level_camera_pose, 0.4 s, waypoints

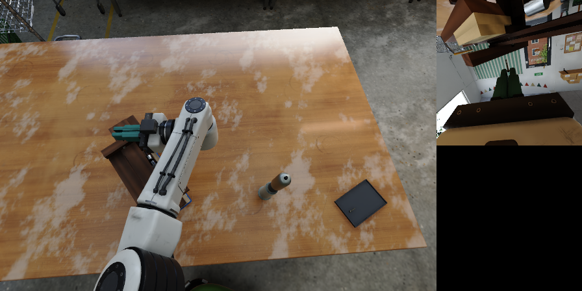R -262 487 230, -99 10 3, -3 -2 -100, 6. Base. Head 20 68. Camera 707, 0 93 37, 100 0 0
R435622307401510503497498400006 B500500500 E500500

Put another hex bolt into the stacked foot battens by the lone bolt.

R435624307401510503497498400000
